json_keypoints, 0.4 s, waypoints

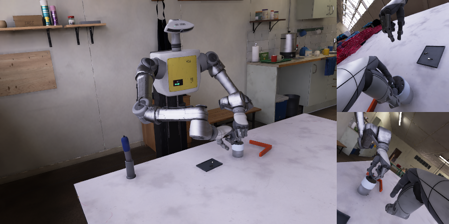R 694 -94 895, -4 46 -89, -7 88 46, 9, tips 16 33 134, 16 68 135, 7 47 80, -11 43 71. L 591 50 845, 0 -8 -100, -92 40 -3, 2, tips 17 -37 122, 19 -63 123, 7 -48 68, -11 -46 60. Base. Camera 1585 -842 1427, -86 42 -29, 46 89 -7
{"right": {"points": [697.9, -149.2, 1001.1, 694.6, -106.6, 888.0, 692.5, -80.9, 901.5], "thumb": [15.6, 32.6, 134.5], "index": [16.4, 68.3, 135.3], "middle": [7.2, 47.4, 79.5], "ring": [-11.0, 43.3, 71.0]}, "left": {"points": [590.9, 59.5, 964.3, 580.4, 54.9, 844.3, 600.9, 45.8, 844.9], "thumb": [17.4, -37.1, 122.4], "index": [19.0, -63.3, 123.4], "middle": [7.4, -48.2, 67.9], "ring": [-10.8, -46.3, 60.4]}, "base": [0.0, 0.0, 0.000]}

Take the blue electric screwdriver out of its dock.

{"right": {"points": [697.8, -149.2, 1001.3, 694.6, -107.0, 888.1, 692.5, -80.9, 901.7], "thumb": [15.8, 32.6, 134.5], "index": [16.2, 67.9, 135.3], "middle": [7.1, 47.5, 79.7], "ring": [-11.0, 44.0, 70.5]}, "left": {"points": [592.1, 62.6, 995.0, 578.6, 59.2, 874.9, 605.1, 47.5, 875.8], "thumb": [16.3, -32.0, 122.5], "index": [17.9, -69.0, 123.5], "middle": [6.9, -47.5, 74.3], "ring": [-10.8, -45.1, 66.7]}, "base": [0.0, 0.2, 0.000]}
